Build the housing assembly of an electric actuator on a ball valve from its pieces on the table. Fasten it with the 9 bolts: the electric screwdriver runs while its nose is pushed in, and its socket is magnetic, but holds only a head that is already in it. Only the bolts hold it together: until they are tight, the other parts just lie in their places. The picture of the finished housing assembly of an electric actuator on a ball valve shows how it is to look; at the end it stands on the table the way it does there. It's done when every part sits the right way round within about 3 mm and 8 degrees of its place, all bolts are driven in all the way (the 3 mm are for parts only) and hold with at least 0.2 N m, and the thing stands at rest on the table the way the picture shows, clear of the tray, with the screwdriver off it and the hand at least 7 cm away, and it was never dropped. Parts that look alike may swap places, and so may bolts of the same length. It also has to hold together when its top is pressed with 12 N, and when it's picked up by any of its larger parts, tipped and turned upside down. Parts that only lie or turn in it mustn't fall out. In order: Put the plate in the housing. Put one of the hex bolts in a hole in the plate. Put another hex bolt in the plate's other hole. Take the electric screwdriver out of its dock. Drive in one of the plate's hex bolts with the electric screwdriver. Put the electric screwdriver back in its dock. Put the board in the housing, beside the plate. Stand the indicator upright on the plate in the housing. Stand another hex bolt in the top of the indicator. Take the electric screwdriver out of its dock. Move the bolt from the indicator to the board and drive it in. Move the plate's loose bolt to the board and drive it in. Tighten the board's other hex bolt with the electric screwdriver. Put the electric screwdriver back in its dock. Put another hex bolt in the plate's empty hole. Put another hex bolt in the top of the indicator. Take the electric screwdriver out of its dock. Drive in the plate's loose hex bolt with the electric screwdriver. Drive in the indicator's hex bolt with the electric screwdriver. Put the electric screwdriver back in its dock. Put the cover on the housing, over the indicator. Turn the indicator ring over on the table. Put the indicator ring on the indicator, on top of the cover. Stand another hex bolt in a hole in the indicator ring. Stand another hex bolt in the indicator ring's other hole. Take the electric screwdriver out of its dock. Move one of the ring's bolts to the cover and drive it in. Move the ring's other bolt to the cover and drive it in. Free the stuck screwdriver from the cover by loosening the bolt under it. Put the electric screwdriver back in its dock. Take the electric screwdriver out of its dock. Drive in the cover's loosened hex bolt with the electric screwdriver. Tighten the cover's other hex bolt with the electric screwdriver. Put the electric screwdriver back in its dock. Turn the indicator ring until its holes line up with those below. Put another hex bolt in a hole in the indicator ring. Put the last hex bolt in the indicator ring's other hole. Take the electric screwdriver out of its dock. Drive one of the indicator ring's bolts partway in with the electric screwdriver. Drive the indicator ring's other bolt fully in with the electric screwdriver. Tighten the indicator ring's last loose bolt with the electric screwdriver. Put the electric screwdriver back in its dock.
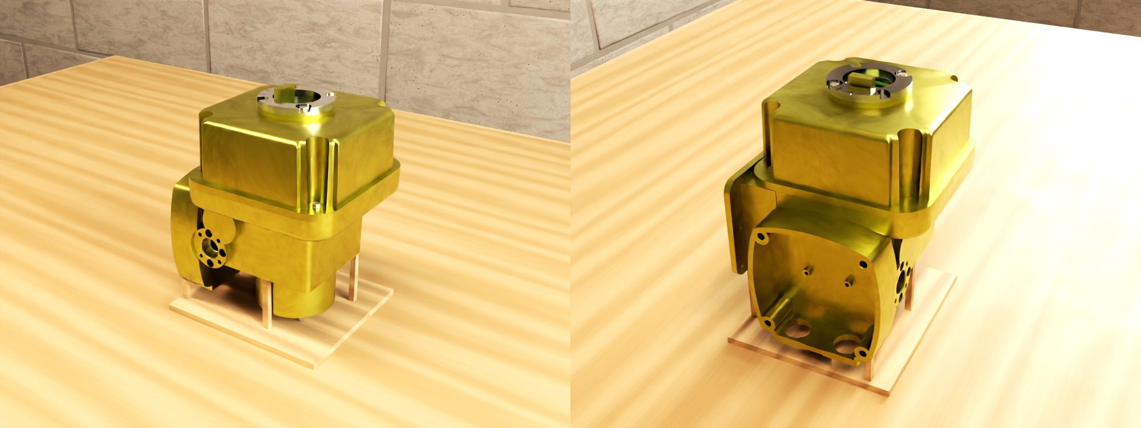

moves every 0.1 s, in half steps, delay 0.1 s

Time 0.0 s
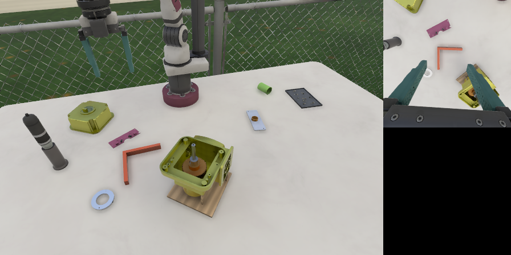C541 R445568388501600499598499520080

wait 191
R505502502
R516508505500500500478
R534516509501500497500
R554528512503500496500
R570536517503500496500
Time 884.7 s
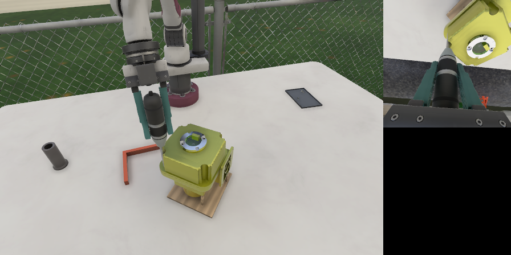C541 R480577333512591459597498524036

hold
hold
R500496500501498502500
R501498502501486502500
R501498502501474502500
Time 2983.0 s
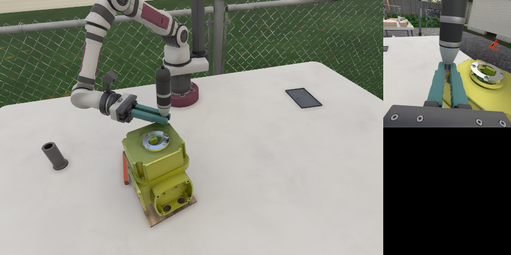C541 R482589362596515477477500403010

R503500501500490500500
hold
hold
hold
hold
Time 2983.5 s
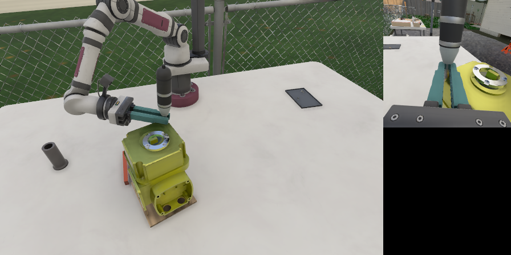C541 R482589363598516485484499401010

hold
R502500499
hold
hold
hold
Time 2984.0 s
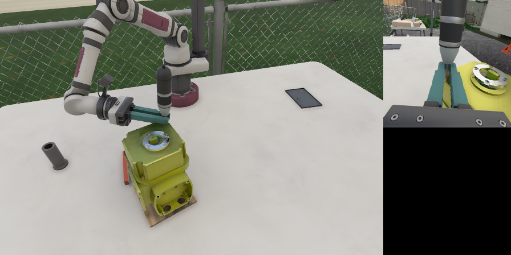C541 R482589363598516484484499401010

R502500499499500498514
hold
R504498500
R504498498497512499500
R501500497497526499500
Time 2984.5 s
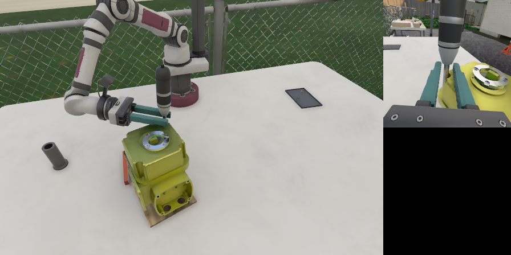C541 R483589363598515484484499401024

R498500496498536501500
R497498495498538501500
R497500495498538501500
R498502496500538500500
R498500496500536500500
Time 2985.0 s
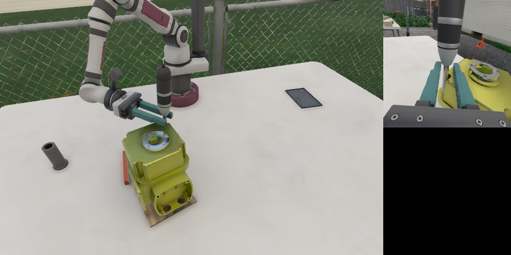C541 R482589361587514453452497412024

R498500496499536503500
R495500496499538503500
R495500496500538500500
R496500497500536500500
R496500497498536501500
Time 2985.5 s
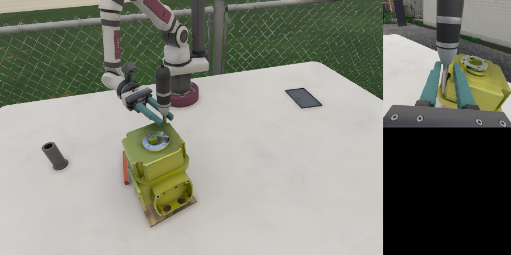C541 R481589360565515426425497434024

R496500497498538501500
R496500497500538500500
R496500497501526502500
R497500499501512502500
hold
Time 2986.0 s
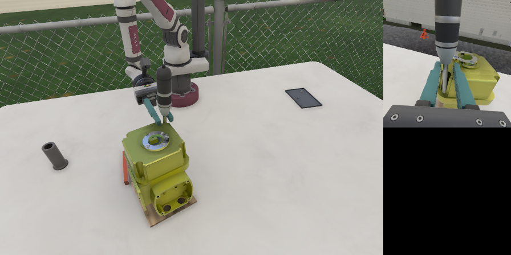C541 R480590360541515410410495457024

R500500500499500498476
hold
hold
hold
hold
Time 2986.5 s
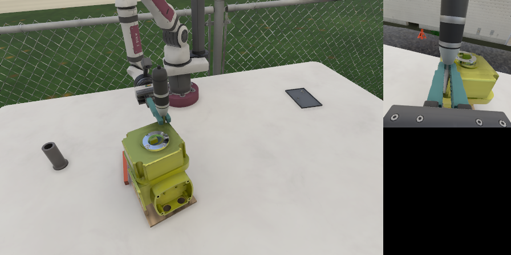C541 R480590360541515410409496458010

hold
hold
R502498499500490500500
R503498501500478500500
R504498503498470501500
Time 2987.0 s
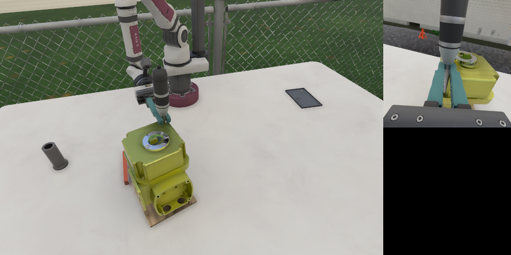C541 R480590360546516412412496453009

R504498503497468499500
R503498501499468498500
R504498503500470500500
R502498504500470500500
R502498504499468498500
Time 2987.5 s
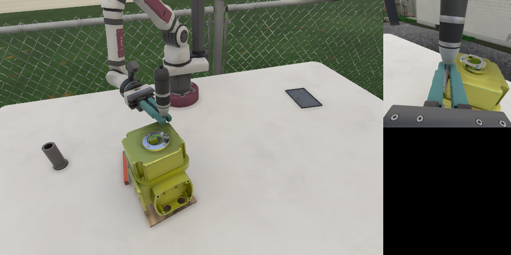C541 R481590361569516430429495429009

R501498502499468498500
R502498504499470498500
R502498504500470500500
R502498504500468500500
R502498504499468498500
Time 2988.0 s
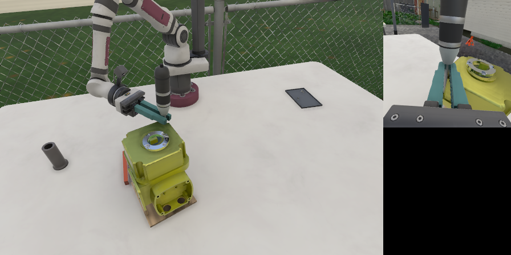C541 R481590362587516453454495412009

R502498504499468498500
R502500504500470500500
R502500504502470499500
R502500504501480497500
hold
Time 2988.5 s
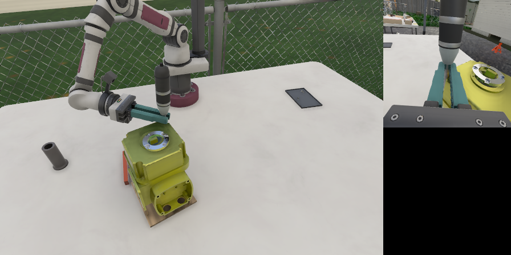C541 R482589363597516481481495402009

hold
hold
hold
hold
hold
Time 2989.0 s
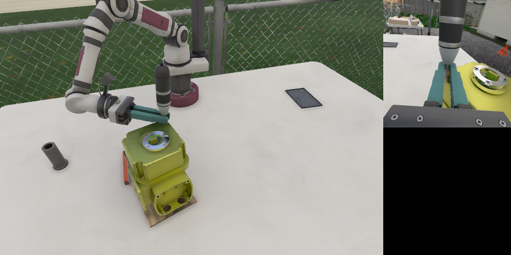C541 R482589363597515482482495402009

hold
hold
hold
R502500499500500500514
R503500501502500499500
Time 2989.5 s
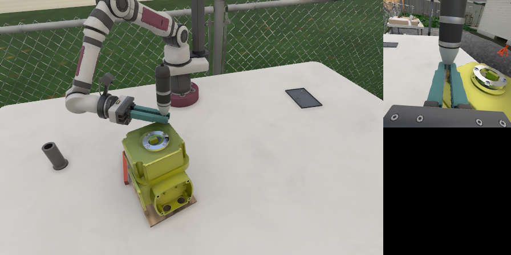C541 R482589363597515482482495402010

R502498499502504499500
R501498497502518499500
R500498496499530498500
R497500495497536499500
R497500495498536501500
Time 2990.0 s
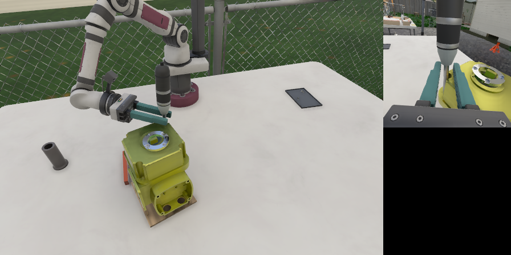C541 R482589363594515468468495405024

R497500495500536500500
R498500496500536500500
R498500496500538500500
R497500495501538502500
R495500496501536502500
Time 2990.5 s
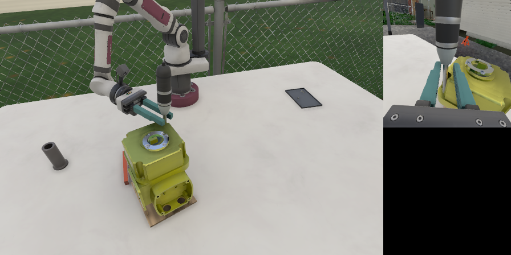C541 R481589361577514438438495422024

R496500497500536500500
R498500496500536500500
R498500496500536500500
R496500497500536500500
R496500500500532500500
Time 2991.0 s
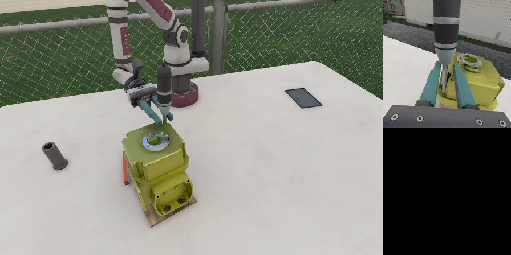C541 R480589361552515416416495447024

R496502500502520499500
hold
hold
R502498499500500500476
hold
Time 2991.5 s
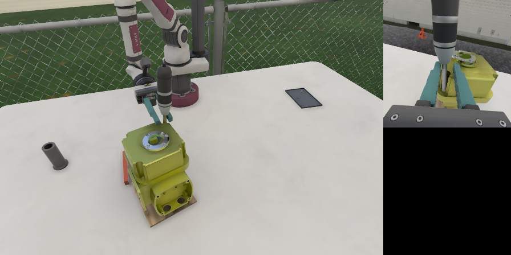C541 R479590361541515410410495457024

hold
hold
hold
hold
hold
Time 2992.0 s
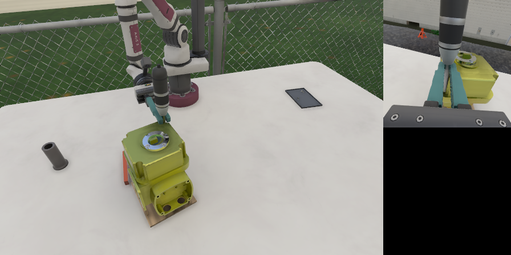C541 R479589361541515410410495458009

hold
R500500500500496500500
R500500500500486500500
R501500502499474498500
R501500502500470500500
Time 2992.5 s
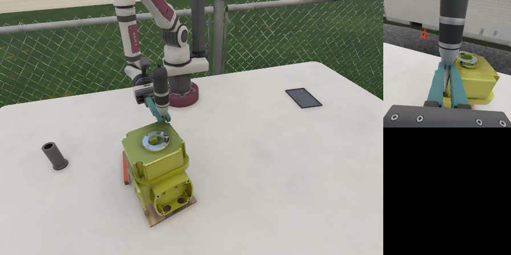C541 R480589361548515414413495451009

R504500503500468500500
R504500503500468500500
R502498504497468499500
R501498502500470500500
R501498502500470500500
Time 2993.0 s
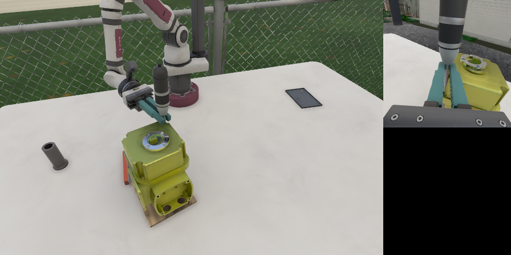C541 R481589362572515432432495427009

R502498504499468498500
R501498502499470498500
R502498504500470500500
R502498504500470500500
R500498504500468500500
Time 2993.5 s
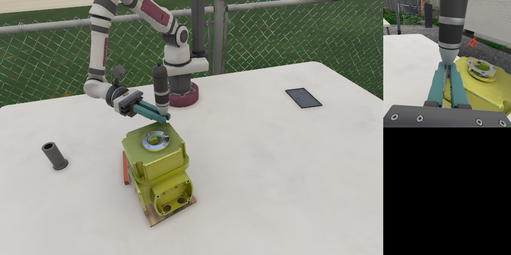C541 R481589363589515456457495410010

R500500504502470499500
R499500503502470499500
R501500502502474499500
R501500502500484500500
R501500502500494500500
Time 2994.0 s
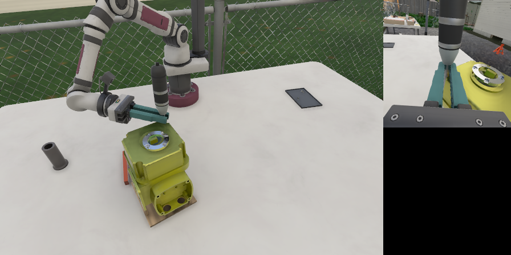C541 R481589363597515482483495402010

hold
hold
hold
hold
hold
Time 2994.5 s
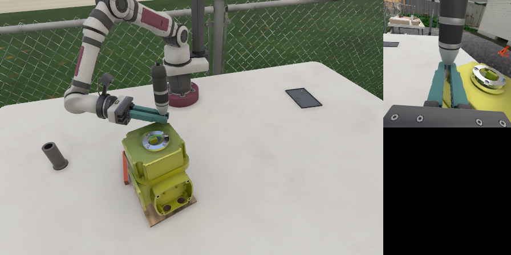C541 R481589363597515483483494402009

hold
hold
R500500500502500499514
hold
R503500501500502500500
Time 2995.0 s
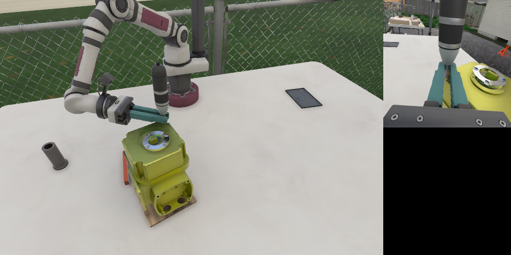C541 R481589363597515483483495402015

R502500499500514500500
R501498497500528500500
R500498496500536500500
R497500495500536500500
R495500496500536500500
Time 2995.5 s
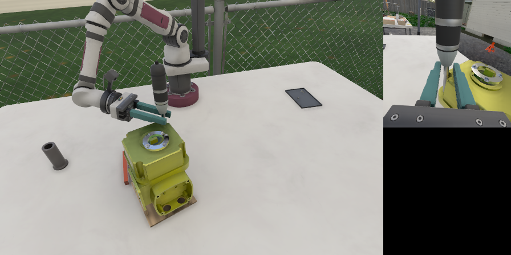C541 R481589363592515463464495407023

R495500496502536499500
R498500496502538499500
R498500496501538502500
R498500496501536502500
R496500497502536499500
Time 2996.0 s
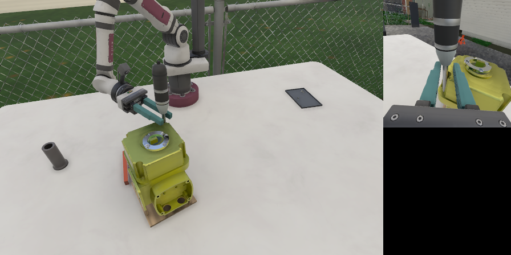C541 R480589362574515434434495425023

R496500497501536497500
R496500497502536499500
R496500497502536499500
R496500497500536500500
R497500499500526500500
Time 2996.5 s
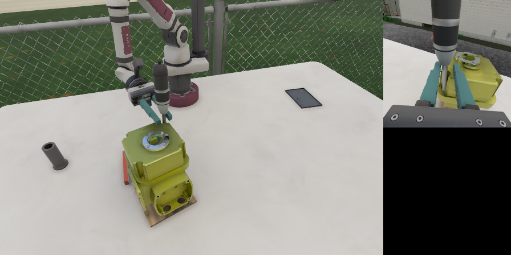C541 R479589361549515414413497450023

hold
hold
R499500498500500500476
hold
hold
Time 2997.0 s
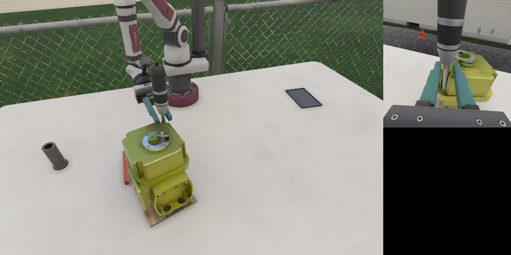C541 R479589361541515410409497458018

hold
hold
hold
R500500500500498500500
R500500500500488500500
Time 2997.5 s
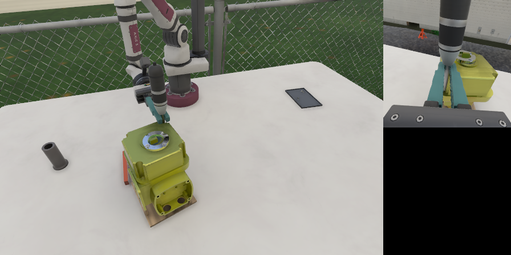C541 R479590361542515410409497458009

R503500501500476500500
R503500501500472500500
R503500501498470501500
R501500502500468500500
R501498502500468500500
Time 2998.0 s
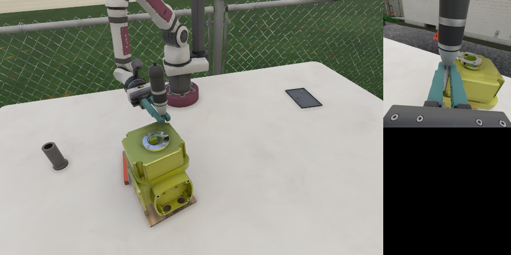C541 R480590361561515422422497438009

R502498504500468500500
R500498504500470500500
R500498504500468500500
R499498503500468500500
R501498502500468500500
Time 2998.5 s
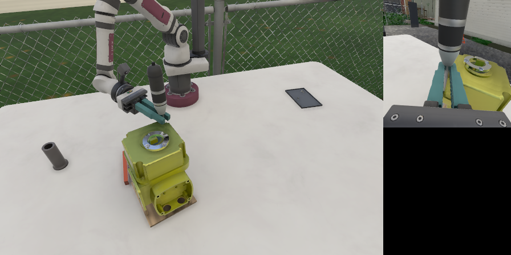C541 R480589362582515445444497417010

R499498503500470500500
R499500503500470500500
R499500503500470500500
R500500504501470502500
R499500503501470502500
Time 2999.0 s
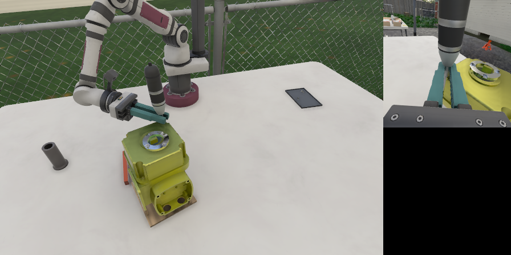C541 R481589363595515471471497404010

R501500502500480500500
hold
hold
hold
hold
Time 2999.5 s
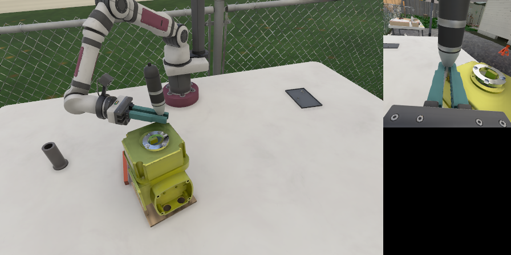C541 R481589363597515483483496402010

hold
hold
hold
hold
hold
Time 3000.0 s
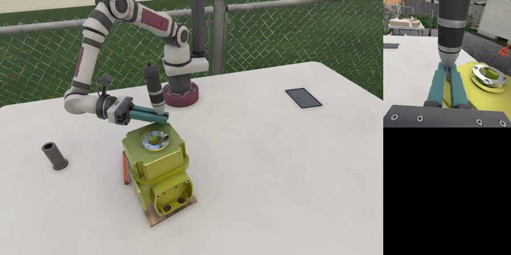C541 R481589363597515483483497401010

R497500499501500502514
R497500499503500501513
R499500498502506499500
R498500496502520499500
R498498496502530499500
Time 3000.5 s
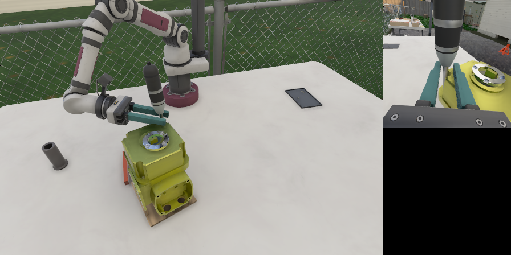C541 R481589363597515480480498402023

R498498496502532499500
R500500496502532499500
R500500496503534501500
R498498496503534501500
R496500497502534499500
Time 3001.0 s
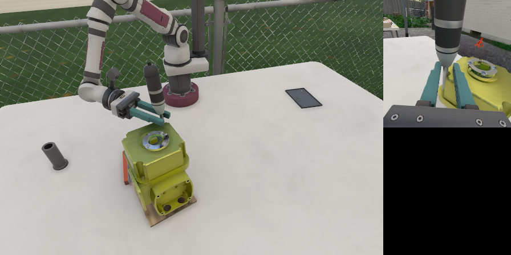C541 R480589362586515452451500413023

R498500496502532499500
R498500496502532499500
R498500496500534500500
R496500497500534500500
R498500496502532499500
